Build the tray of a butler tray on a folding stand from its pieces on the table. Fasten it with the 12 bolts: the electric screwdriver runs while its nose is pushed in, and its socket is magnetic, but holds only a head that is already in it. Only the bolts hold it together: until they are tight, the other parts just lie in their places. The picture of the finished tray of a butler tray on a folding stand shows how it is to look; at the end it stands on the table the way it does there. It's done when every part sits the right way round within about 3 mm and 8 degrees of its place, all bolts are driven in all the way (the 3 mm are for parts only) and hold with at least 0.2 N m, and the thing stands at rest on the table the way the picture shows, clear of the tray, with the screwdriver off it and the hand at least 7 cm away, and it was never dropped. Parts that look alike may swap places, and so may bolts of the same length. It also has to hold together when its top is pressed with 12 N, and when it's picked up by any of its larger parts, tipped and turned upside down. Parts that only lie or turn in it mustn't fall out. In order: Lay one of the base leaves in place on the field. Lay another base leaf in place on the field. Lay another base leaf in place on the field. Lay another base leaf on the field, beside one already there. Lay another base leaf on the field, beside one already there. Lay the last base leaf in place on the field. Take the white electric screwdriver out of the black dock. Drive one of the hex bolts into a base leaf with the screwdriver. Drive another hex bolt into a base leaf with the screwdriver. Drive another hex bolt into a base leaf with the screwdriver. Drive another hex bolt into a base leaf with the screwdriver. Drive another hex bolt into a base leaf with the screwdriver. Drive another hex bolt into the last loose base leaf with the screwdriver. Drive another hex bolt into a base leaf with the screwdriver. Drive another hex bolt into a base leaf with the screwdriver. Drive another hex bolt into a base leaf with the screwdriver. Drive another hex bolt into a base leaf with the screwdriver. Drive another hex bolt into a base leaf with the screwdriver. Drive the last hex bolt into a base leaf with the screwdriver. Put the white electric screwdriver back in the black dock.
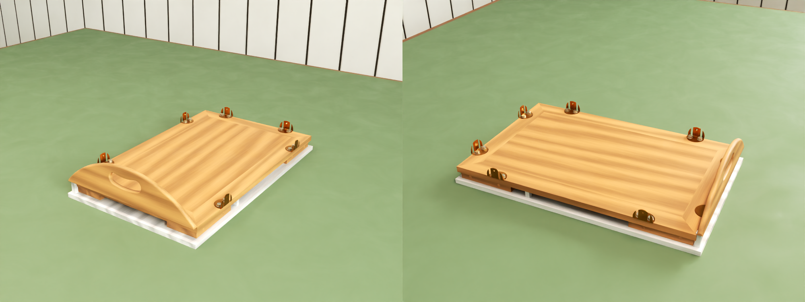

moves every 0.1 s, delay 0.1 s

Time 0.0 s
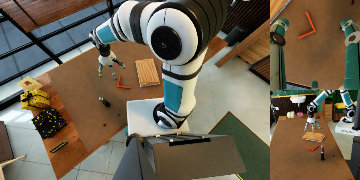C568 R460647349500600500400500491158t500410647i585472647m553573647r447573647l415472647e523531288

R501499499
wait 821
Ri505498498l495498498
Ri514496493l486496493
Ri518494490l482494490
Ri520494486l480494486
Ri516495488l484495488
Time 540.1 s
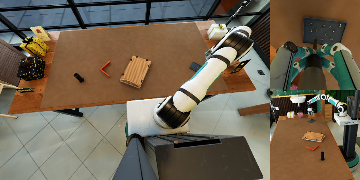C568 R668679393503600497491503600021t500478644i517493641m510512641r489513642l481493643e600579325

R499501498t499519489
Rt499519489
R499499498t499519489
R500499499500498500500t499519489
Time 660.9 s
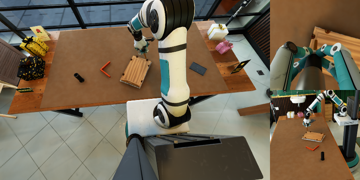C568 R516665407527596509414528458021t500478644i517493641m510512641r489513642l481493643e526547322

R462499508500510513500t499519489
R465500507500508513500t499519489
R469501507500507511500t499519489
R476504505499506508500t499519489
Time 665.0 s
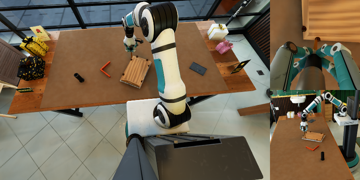C568 R494671415504600505403505475021t500478644i517493641m510512641r489513642l481493643e522556330

R501504499t499519489
R501503500t499519489
R500502500t499519489
R500501500t499519489
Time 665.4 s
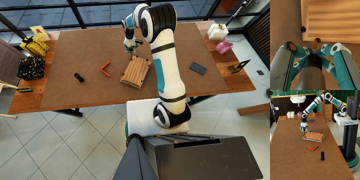C568 R493674415504600505403505475021t500478644i517493641m510512641r489513642l481493643e521557330

R500500499t499519489
Rt499519489
Rt499519489
R502499499t499519489
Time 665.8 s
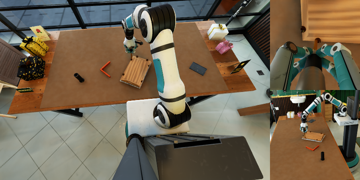C568 R493675415504600505403505475021t500478644i517493641m510512641r489513642l481493643e521558331

Rt499519489
R501500499t499519489
Rt499519489
R501499499t499519489
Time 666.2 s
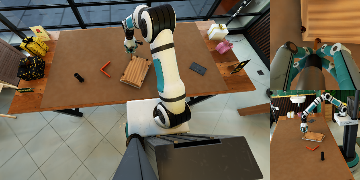C568 R493675415504600505403505475021t500478644i517493641m510512641r489513642l481493643e521558331

Rt499519489
Rt499519489
Rt499519489
Rt499519489
Rt499519489
Rt499519489
Rt499519489
Rt499519489
Rt499519489
Rt499519489
Rt499519489
Rt499519489
Rt499519489
Rt499519489
Rt499519489
Rt499519489
Rt499519489
Rt499519489
Rt499519489
R500499499t499519489
R500500499t499519489
R501501499t499519489
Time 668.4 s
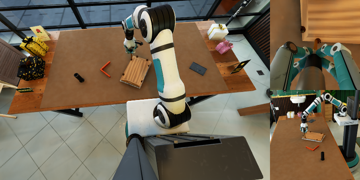C568 R493676415504600505403505475021t500478644i517493641m510512641r489513642l481493643e521558331

R501501499t499519489
Rt499519489
Rt499519489
Rt499519489
Rt499519489
Rt499519489
Rt499519489
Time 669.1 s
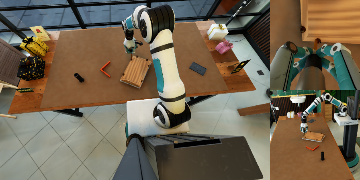C568 R493676415504600505403505475020t500478644i517493641m510512640r489513642l481493643e521558331

Rt499519489
Rt499519489
Rt499519489
Rt499519489
Rt499519489
Rt499519489
Rt499519489
Rt499519489
Rt499519489
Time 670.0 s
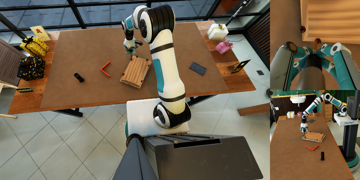C568 R493676415504600505403505475020t500478644i517493641m510512640r489513642l481493643e521558331

Rt499519489
Rt499519489
Rt499519489
Rt499519489
Rt499519489
Rt499519489
Rt499519489
Rt499519489
Rt499519489
Rt499519489
Rt499519489
Rt499519489
Rt499519489
Rt499519489
R502501499t499519489
Rt499519489
R502504499t499519489
R501507499t499519489
R501506499t499519489m488484487
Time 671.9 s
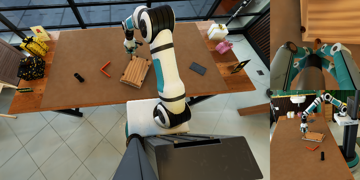C568 R493677416504600505403505475020t500478644i517493641m510512640r489513642l481493643e521559332

Rt499519489
R501504498t499519489
Rt499519489
Rt499519489
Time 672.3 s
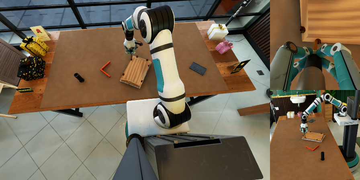C568 R493677416504600505403505475020t500478644i517493641m510512640r489513642l481493643e521559332

Rt499519489
R502504499t499519489
Rt499519489
Rt499519489
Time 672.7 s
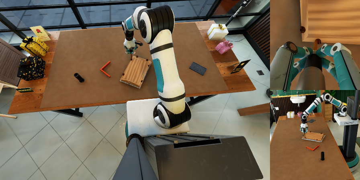C568 R493677416504600505403505475020t500478644i517493641m510512640r489513642l481493643e521559332

R501504499t499519489
Rt499519489i478506486
R501504498t499519489
R502504498t499519489
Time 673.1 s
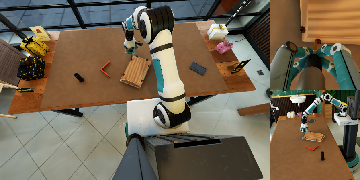C568 R493677416504600505403505475020t500478644i517493641m510512640r489513642l481493643e521559332

Rt499519489
Rt499519489
Rt499519489
Rt499519489
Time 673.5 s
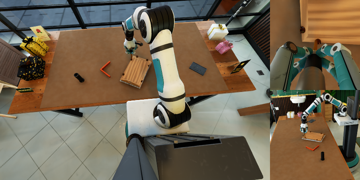C568 R493677416504600505403505475020t500478644i517493641m510512640r489513642l481493643e521559332

Rt499519489
R501504499t499519489
Rt499519489
Rt499519489
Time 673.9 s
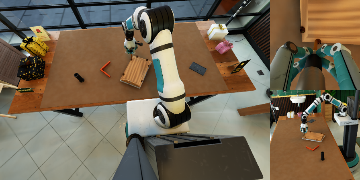C568 R493677416504600505403505475020t500478644i517493641m510512640r489513642l481493643e521559332

R502504499t499519489
Rt499519489
R501505499t499519488i479508485r511480484
Rt499519488i479510485m485487486r509479484l528501480
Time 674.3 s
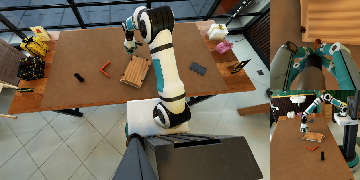C568 R493678416504600505403505474020t500478644i517492641m511511640r491514641l481494642e521559332

R501504498t499519489l527502481
R501501498t499519489
R500498498t499519489
R500498498t499519489
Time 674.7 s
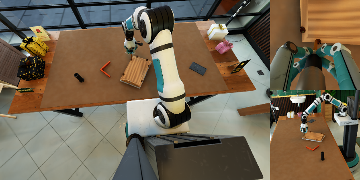C568 R493677416504600505403505475020t500478644i517493641m510512640r490513641l481494642e521559332

Rt499519489
Rt499519489m487486487
Rt499519489r510480485
Rt499519489
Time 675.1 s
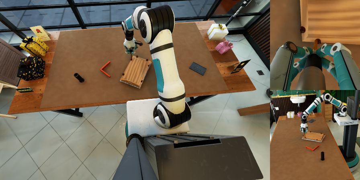C568 R493677415504600505403505475020t500478644i517493641m510512640r490513641l481493642e521559332

Rt499519489
Rt499519488i479509485
Rt499519488
Rt499519488
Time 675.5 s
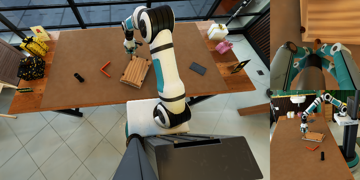C568 R493677415504600505403505475021t500478644i517493641m510512640r490513641l481493642e521559332

Rt499519488
Rt499519488
Rt499519488
Rt499519488
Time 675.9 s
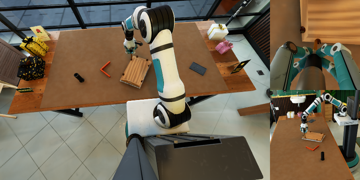C568 R493677415504600505403505475021t500478644i517493641m510512640r490513641l481493642e521559332

Rt499519488
Rt499519488l528503481
Rt499519488
Rt499519488
